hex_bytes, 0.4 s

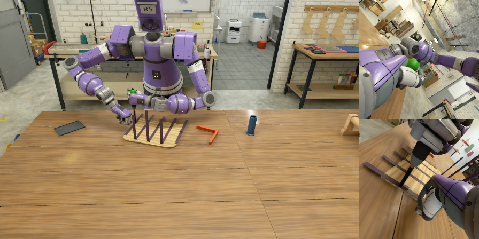R -298 759 1225, 0 100 0, 97 0 -26, 0, tips 18 40 106, 20 50 107, 6 44 64, -10 43 57. L -279 597 1346, -50 -2 86, 86 6 50, 0, tips 35 -65 102, 20 -39 66, 6 -38 66, -10 -35 60. Base. Camera 1547, 1 50 86, 100 -2 0

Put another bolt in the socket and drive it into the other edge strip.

7947E96FE7B87D58ABFFF7F77A18177EC88581A8017F38418007F3841A477DA80B800800800FFF800800800800800800800800800800800800800800800
